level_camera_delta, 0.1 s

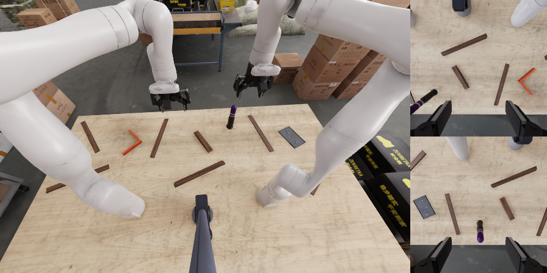R 189 426 502, 0 100 0, -100 0 -7, 85. L -131 449 445, 0 100 0, -100 0 -7, 85. Camera 814, 0 83 56, 100 0 0

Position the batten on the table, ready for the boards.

L502503501500500500460
